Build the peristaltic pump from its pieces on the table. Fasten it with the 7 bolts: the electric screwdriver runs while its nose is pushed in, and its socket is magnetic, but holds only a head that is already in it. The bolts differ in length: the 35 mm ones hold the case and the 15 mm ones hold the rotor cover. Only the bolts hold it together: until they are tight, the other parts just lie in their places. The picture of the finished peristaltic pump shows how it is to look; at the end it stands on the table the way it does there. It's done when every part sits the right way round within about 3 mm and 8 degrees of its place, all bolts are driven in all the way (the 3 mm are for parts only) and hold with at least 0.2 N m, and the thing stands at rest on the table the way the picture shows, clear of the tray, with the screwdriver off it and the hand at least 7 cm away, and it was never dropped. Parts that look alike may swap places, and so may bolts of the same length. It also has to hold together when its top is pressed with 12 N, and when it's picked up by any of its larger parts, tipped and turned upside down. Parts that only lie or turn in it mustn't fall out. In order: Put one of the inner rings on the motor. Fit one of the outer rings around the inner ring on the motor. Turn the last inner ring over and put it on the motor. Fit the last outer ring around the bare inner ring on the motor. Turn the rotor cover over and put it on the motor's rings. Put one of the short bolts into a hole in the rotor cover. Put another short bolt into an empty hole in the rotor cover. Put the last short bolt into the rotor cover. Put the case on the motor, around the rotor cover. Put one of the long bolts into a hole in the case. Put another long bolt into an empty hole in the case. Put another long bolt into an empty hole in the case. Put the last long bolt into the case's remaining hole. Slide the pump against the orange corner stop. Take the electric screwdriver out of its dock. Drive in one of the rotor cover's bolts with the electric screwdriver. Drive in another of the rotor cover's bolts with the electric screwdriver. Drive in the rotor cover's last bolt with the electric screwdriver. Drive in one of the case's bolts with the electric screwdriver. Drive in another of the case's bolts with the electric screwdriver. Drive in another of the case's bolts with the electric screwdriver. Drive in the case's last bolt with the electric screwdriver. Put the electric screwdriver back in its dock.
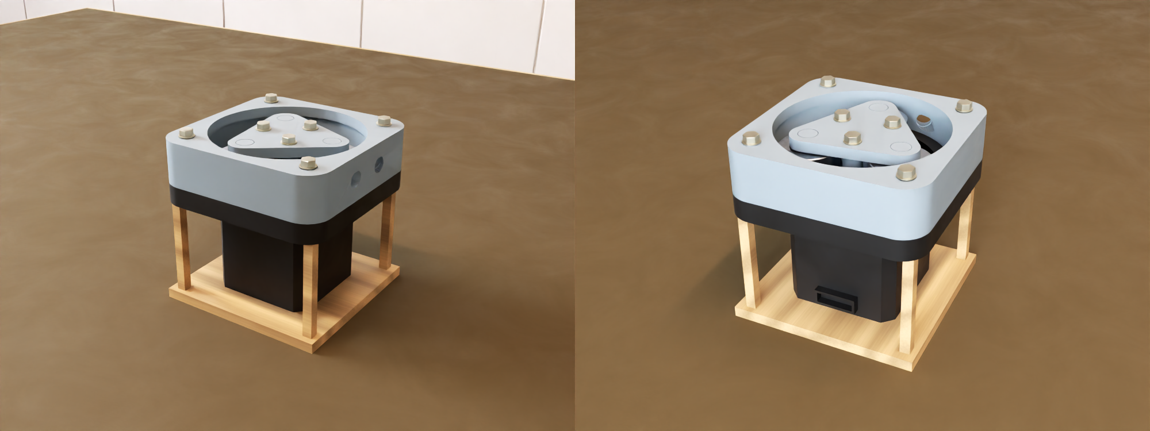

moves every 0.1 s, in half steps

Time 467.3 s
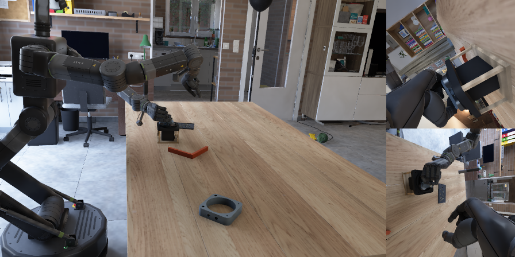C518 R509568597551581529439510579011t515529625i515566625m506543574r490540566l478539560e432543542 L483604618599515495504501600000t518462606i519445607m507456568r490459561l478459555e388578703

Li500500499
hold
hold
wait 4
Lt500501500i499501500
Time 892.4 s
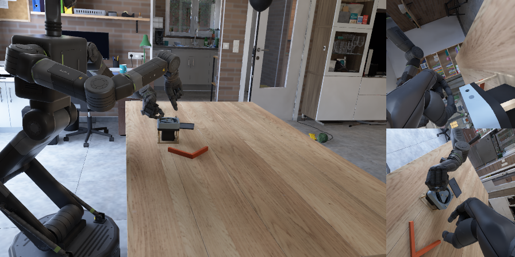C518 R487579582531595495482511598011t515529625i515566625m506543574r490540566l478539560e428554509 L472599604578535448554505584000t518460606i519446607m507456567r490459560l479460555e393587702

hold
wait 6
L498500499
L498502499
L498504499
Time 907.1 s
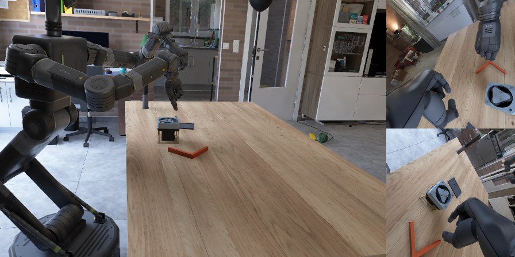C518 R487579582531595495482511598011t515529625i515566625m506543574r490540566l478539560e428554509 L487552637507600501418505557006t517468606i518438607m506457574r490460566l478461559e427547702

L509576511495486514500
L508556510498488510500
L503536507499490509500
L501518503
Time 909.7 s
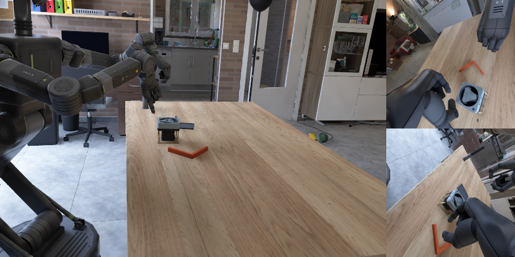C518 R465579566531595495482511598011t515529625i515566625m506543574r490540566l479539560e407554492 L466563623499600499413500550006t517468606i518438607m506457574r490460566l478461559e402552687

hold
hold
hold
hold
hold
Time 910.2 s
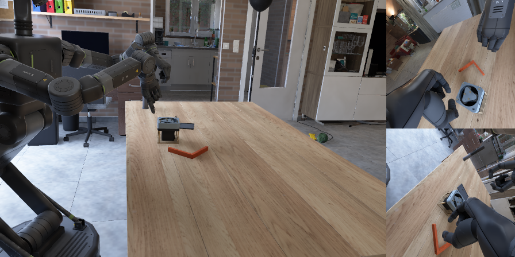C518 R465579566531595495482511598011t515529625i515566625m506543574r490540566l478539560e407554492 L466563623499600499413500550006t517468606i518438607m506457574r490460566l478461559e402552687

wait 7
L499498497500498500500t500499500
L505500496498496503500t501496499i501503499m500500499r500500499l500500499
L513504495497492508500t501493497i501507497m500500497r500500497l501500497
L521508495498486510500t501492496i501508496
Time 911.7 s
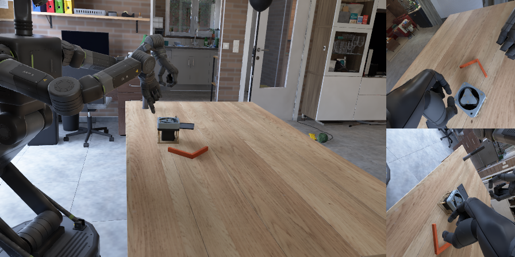C518 R465579566531595495482511598011t515529625i515566625m506543574r490540566l478539560e407554492 L475568621485599493406488533000t518464606i519441607m506457573r490460564l479461558e409553679

L539524493495468521500m500499501r500500502
L539524496495468521500l500500501
L537524496496468519500
L534526497497466518500
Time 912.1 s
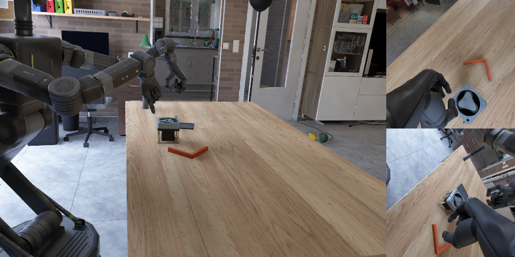C518 R465579566531595495482511598011t515529625i515566625m506543574r490540566l478539560e407554492 L483573619472595485404474512004t517467607i518439608m506456574r490460566l479461559e416554671

L528528498500466517500
L526528501500464517500
L525528503501464516500
L523528506503466514500
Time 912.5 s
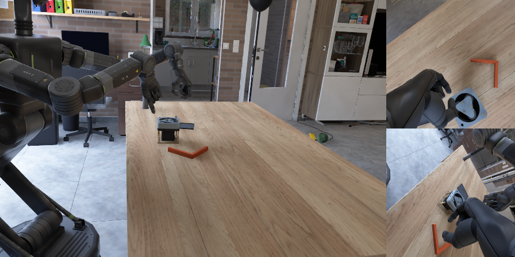C518 R465579566531595495482511598011t515529625i515566625m506543574r490540566l478539560e407554492 L489579619465591476409461488004t517467607i518439608m506456574r490460566l479461560e420554664

L522530508503466514500
L519532511505464513500
L516532511506462512500
L514530515506464512500
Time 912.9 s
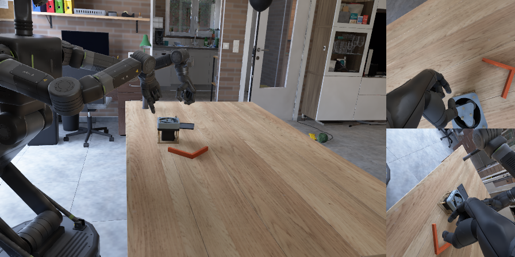C518 R465579566531595495482511598011t515529625i515566625m506543574r490540566l478539560e407554492 L493586621463588470419453464004t517467607i518439608m506456574r490460566l479461560e423554658

L512530518508464510500
L509530518509464508500
L507532522509462508500
L503532524510462507500
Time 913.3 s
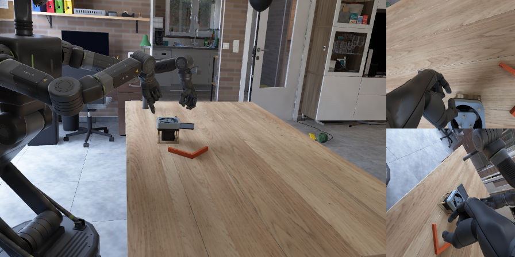C518 R465579566531595495482511598011t515529625i515566625m506543574r490540566l479539560e407554492 L496593625465587465436450442004t517467607i518439608m506456574r490460566l479461560e424554654

L502530526511464505500
L498528528511464505500
L496528531512464504500
L494528533515464503500
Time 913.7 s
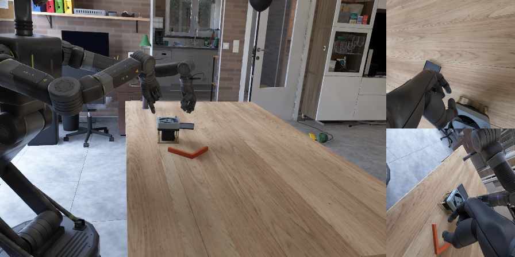C518 R465579566531595495482511598011t515529625i515566625m506543574r490540566l478539560e407554492 L497599630470588463453453426004t517467607i518439608m506456574r490460566l479461560e424556653

L493528534515464503500
L491524535514464500500e499502502
L488524538516464499500
L486522541516464499500
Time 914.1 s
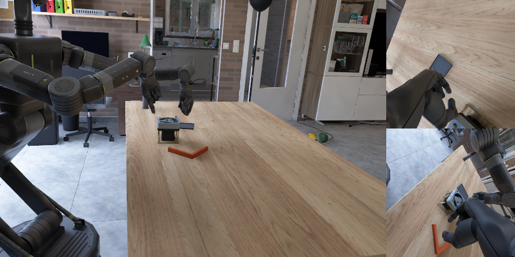C518 R465579566531595495482511598011t515529625i515566625m506543574r490540566l478539560e407553492 L496606638480592466478462410004t517467607i518439608m506456574r490460566l479461560e424557653

L485522543517466497500
L483518546518466495500
L479518548518466495500
L479514548518466495500
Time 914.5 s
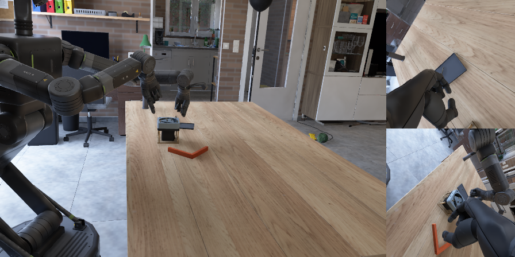C518 R465579566531595495482511598011t515529625i515566625m506543574r490540566l478539560e407553492 L494611648490596474501474404004t517467607i518439608m506456574r490460566l479461560e422560656

L476514549519466494500
L473512549518466491500
L470510550518468491500
L469510552521468490500
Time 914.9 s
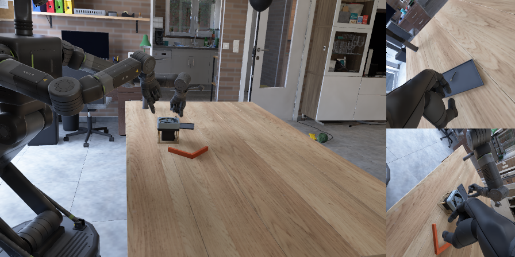C518 R465579566531595495482511598011t515529625i515566625m506543574r490540566l478539560e407553492 L489614660501599486523486404004t517467607i518439608m506456574r490460566l479461560e418563661

L469512552521470490500
L472514551518472491500
L476518545516476491500
L481524538513478492500e492508509
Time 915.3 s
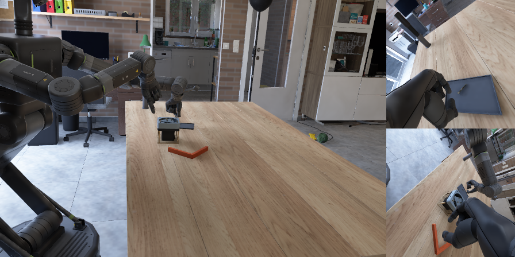C518 R465579566531595495482511598011t515529625i515566625m506543574r490540566l478539560e407553492 L485618671510600500542496409004t517467607i518439608m506456574r490460566l479461560e414566665

L488528528511484495500
L494530520507490497500
L497526508504496498500
L499518502
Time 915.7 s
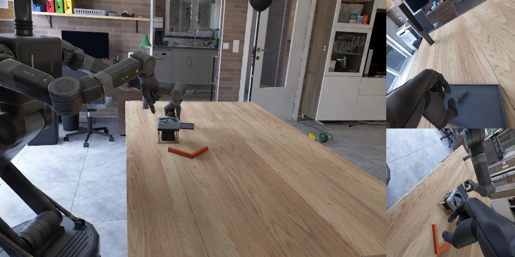C518 R465579566531595495482511598011t515529625i515566625m506543574r490540566l478539560e407554492 L484625676512599506549499413004t517467607i518439608m506456574r490460566l479461560e414568665

L500510500
hold
hold
hold
hold
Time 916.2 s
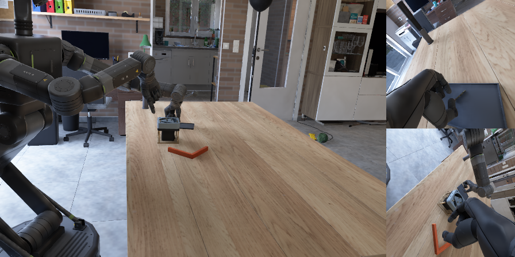C518 R465579566531595495482511598011t515529625i515566625m506543574r490540566l478539560e407554492 L484626676512599506549499413004t517467607i518439608m506456574r490460566l479461560e414568664

hold
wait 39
L498498499500498500500
L500498500500494500500
L503500499500490500500
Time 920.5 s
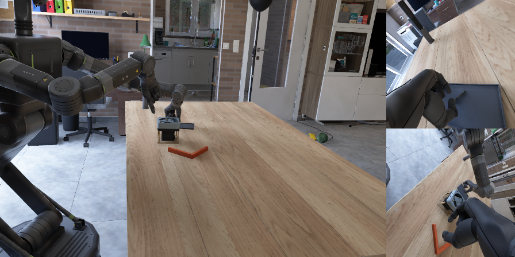C518 R465579566531595495482511598011t515529625i515566625m506543574r490540566l478539560e407554492 L484627676512599506552499414004t517467607i518439608m506456574r490460566l479461560e414568663

L504502501501486498500
L506504502501484498500
L506502502500484500500
L506504502500486500500
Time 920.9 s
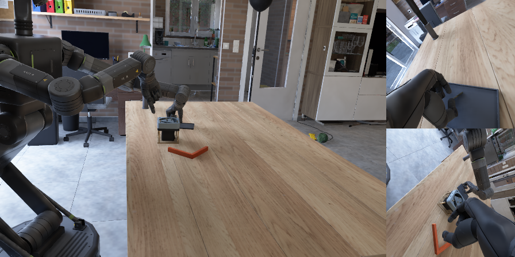C518 R465579566531595495482511598011t515529625i515566625m506543574r490540566l478539560e407554492 L486628677511599508561499421004t517467607i518439608m506456574r490460566l479461560e418567657

L506504502501488498500
L502506501
L498506499
L497506498500498500500
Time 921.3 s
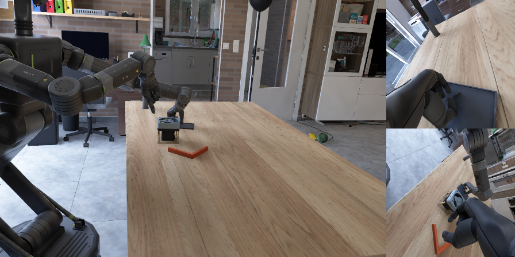C518 R465579566531595495482511598011t515529625i515566625m506543574r490540566l479539560e407554492 L487630677512599508564499423004t517467607i518439608m506456574r490460566l479461560e421565652

L497506498
L498502499500500500500
L496502499
L496500499
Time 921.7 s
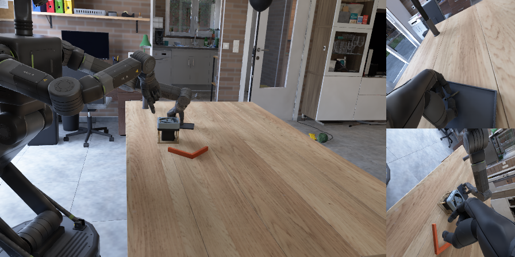C518 R465579566531595495482511598011t515529625i515566625m506543574r490540566l478539560e407554492 L487631677511599508564499423004t517467607i518439608m506456574r490460566l479461560e422565650

L496502499
hold
L497496498
hold
hold
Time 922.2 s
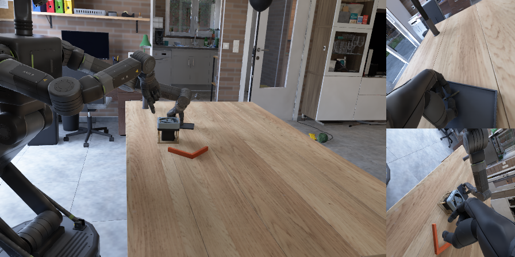C518 R465579566531595495482511598011t515529625i515566625m506543574r490540566l478539560e407554492 L487632678511599508564499423004t517467606i518439608m506456574r490460566l479461560e421565650

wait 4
Lt500499500i500501500
L497498498t500498499i500502499
L497502498t501496498i501504498m500500498r500499498l500500498
L497500498t501495498i501505498m500500497r500500497l501500497
L497500498m500500497r500500497
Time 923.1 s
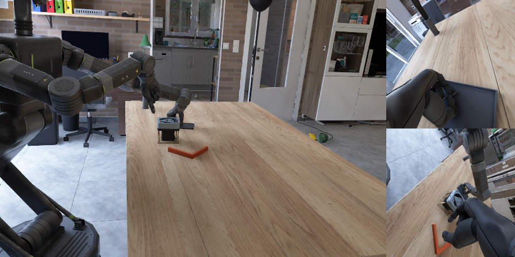C518 R465579566531595495482511598011t515529625i515566625m506543574r490540566l478539560e407554492 L487632677511599508564499423000t518463605i519443606m506456572r490460564l479461558e422565650

L497502498m500500497r500500497l501499497
L497502498t500499500m500500497r500500497
L497504498m500500497r500500497l500500498
Lt499501501i499499501m500500497r500500497l500500498
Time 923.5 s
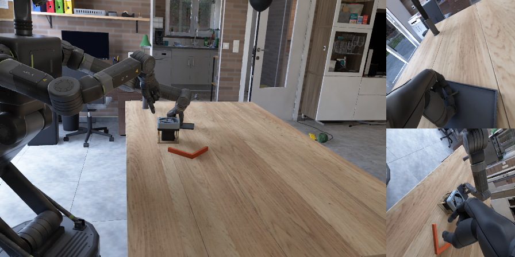C518 R465579566531595495482511598011t515529625i515566625m506543574r490540566l479539560e407554492 L487633677512599509564499423000t518461604i519445605m506456568r490460561l479460555e422565649

Li499499502r500499498l500499499
Lm499500500r500499500l500499500
L497504498t500499501i500501501m500500501r500499500
Lm500499500
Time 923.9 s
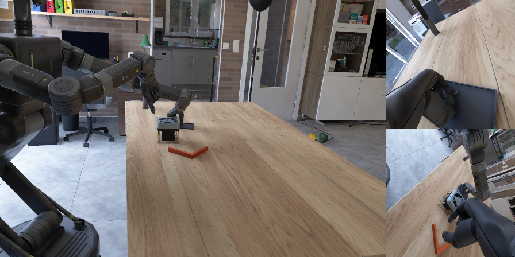C518 R465579566531595495482511598011t515529625i515566625m506543574r490540566l478539560e407554493 L487632677511599509564499424000t518461604i519445605m506456567r490459560l479460554e422565649

Lm500500499
Lr500499499l500500499
hold
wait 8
Le498518479
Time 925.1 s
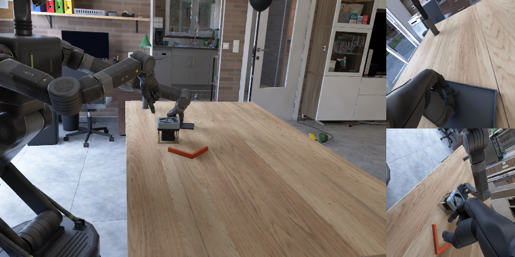C518 R465579566531595495482511598011t515529625i515566625m506543574r490540566l478539560e407553493 L487632677512599509564499423000t518460604i519445606m506456566r490458559l479460553e422565649

hold
Lt500499500i500502500
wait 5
Lt500498500
hold
hold
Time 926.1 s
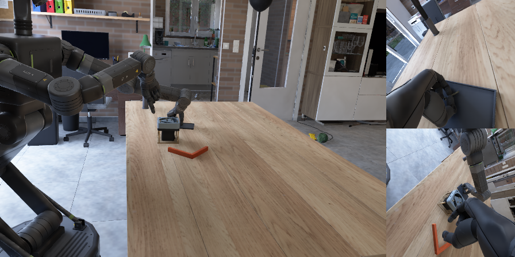C518 R465579566531595495482511598011t515529625i515566625m506543574r490540566l479539560e407553493 L487632678512599509564499423000t518460604i519446606m506456566r490458559l479460553e422567647

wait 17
R498498499500502500500 L494504498
R500498500500506500500 L494502498
R501496503501510498500 L494496498
R501496506503516499500 L496486499
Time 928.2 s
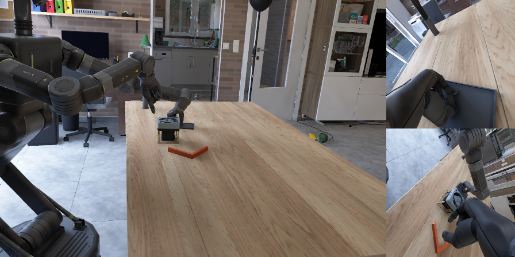C518 R466579566531595494486511598011t515529625i515566625m506543574r490540566l478539560e407553492 L487632677511599508564499423000t518460605i519446606m506456566r490458559l479460553e421568647

R501496506504522498500 L500474500501504498500
R503494507504528498500 L506470502501508496500t500498499i500503499
R504494508504534498500 L512468504500514493500t501497499m500499499r500500499
R505494511504536498500 L521466505501522491500i501504499m500499498r499499498l500499499
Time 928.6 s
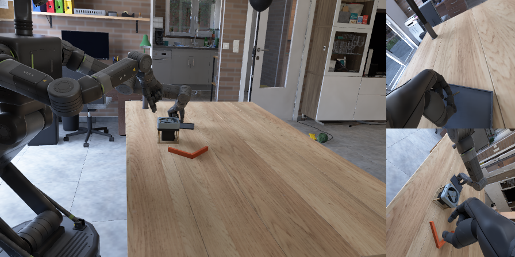C518 R467578568530595491505508600011t515529625i515566625m506543574r490540566l478539560e406554492 L489627678514599508560498420000t518460605i519446607m506456566r490458559l479460553e419569652

R505494511504536498500 L529464508502528490500t501496498
R505492511505536496500 L538466509502532487500i501504498m500500498r500499498l500499498
R505494511505536496500 L540470508502534487500t500495498
R503494509504536498500 L540472508502536487500r500500499e489494529
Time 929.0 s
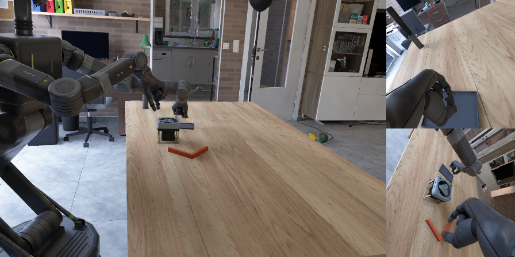C518 R469577570529595486531505595011t515529625i515566625m506543574r490540566l478539560e406555493 L497621680524597505541494409000t518460606i519446607m506455563r490457556l478458551e417569657

R503494509504536498500 L540472506505538486500
R504494508504536498500 L539468507506538485500
R504494508504532498500 L537468503507536486500
R503494507504526498500 L535468502509536487500
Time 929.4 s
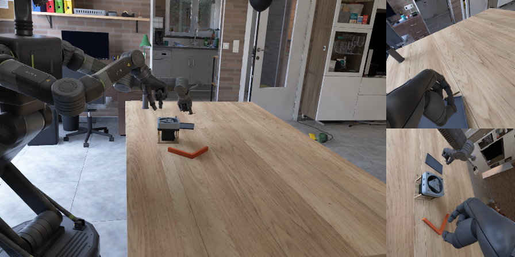C518 R470577572526595482551502586011t515529625i515566625m506543574r490540566l478539560e407555496 L505616681533594501518495402000t518460606i519446607m506455563r490457556l478458551e414569663

R501496506501520498500 L534468500509536487500
R501498503501514498500 L534466497509536487500
L532464496511536488500
L528464495514536487500
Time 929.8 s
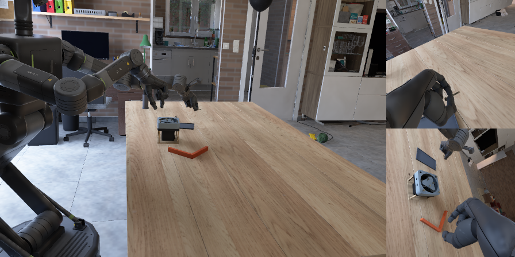C518 R471576573524595480562500578011t515529625i515566625m506543574r490540566l479539560e408555498 L514609681542591497488502401000t518460606i519446607m506455563r490457556l478458551e412568667

R497498498500500500500 L525462493514534487500
L524462490515534489500
L524462490516534487500
L521464490516534487500
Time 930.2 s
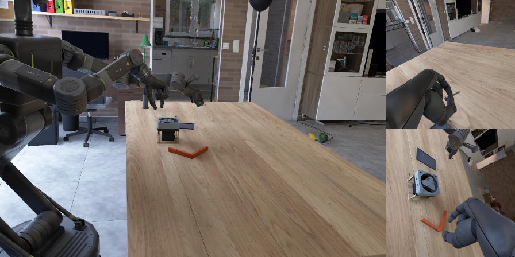C518 R470576573524595480562500578011t515529625i515566625m506543574r490540566l479539560e408555498 L520602679548587495465514408000t518460606i519446607m506455563r490457556l478458551e409567672

L520464489516534487500e487488523
L516462487518532488500
L513462485518532488500
L513464482521532488500
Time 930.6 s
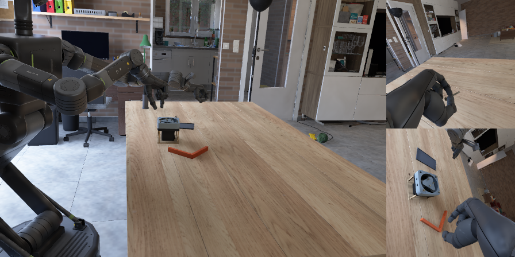C518 R470576573524595480562501578011t515529625i515566625m506543574r490540566l478539560e408555498 L524595677554584494448527419000t518460606i519446607m506455563r490457556l478458551e407565676

L511464481521532488500
L509464480521530488500
L506464480521530488500
L503466478522530486500
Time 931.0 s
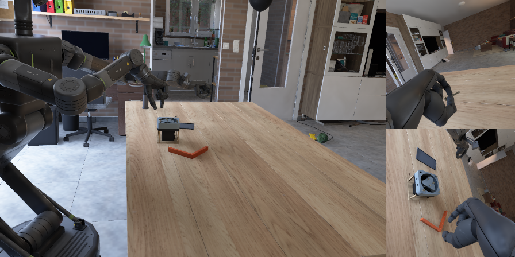C518 R471576573524595480562501578011t515529625i515566625m506543574r490540566l478539560e408555498 L527588673560580493434545440000t518460606i519446607m506455563r490457556l478458551e404563680

L500466478522530486500
L500468476524530487500
L497470476524528487500
L495470472525528485500
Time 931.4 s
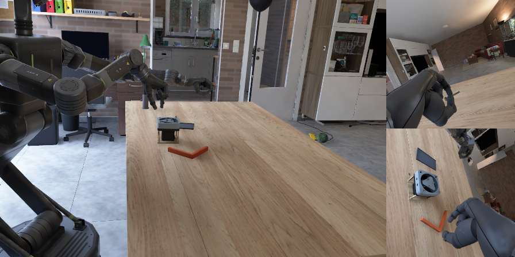C518 R470576573524595480562501578011t515529625i515566625m506543574r490540566l478539560e408555498 L528582669565575493429558461000t518460606i519446607m506455563r490457556l478458551e402562683

L492472473525528485500
L491472472525528485500
L488474472525528485500
L488474472525526485500
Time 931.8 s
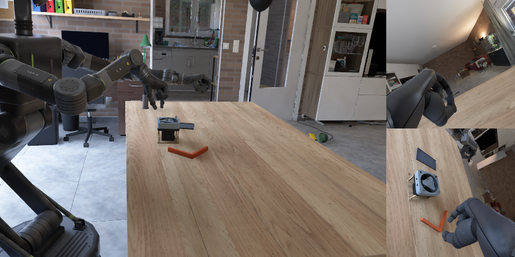C518 R471576573524595480562501578011t515529625i515566625m506543574r490540566l479539560e408555498 L526576663572568492431572490000t518460606i519446607m506455563r490457556l478458551e399561686

L485476473525526485500t501496498
L482476470525526485500
L479480471526526484500
L479482471524526483500
